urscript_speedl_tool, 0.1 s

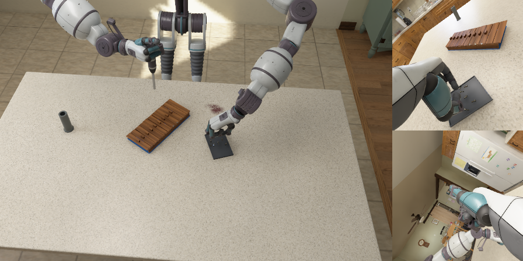R -95 862 1131, 95 -13 28, 28 0 -96, 0, tips 86 116 98, 32 47 83, 7 43 73. L 118 1315 1040, 5 100 -1, 98 -5 19, 1, tips 24 -43 133, 27 -74 135, 9 -54 93. Base. Camera 1376, 1 77 63, 100 -1 0

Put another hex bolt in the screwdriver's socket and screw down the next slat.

speedl(in_tool([0.000, 0.000, 0.000, 0.00, 0.00, 0.00]), a=5) # right
rq_move(255) # right
set_thumb([0.000, 0.000, 0.000]) # right
set_index([0.000, 0.000, 0.000]) # right
set_middle([0.000, 0.000, 0.000]) # right
speedl(in_tool([-0.026, 0.005, 0.015, 0.15, 0.11, -0.60]), a=5) # left
rq_move(253) # left
set_thumb([0.000, 0.000, 0.000]) # left
set_index([0.000, 0.000, 0.000]) # left
set_middle([0.000, 0.000, 0.000]) # left
set_base([0.000, 0.000, 0.00])
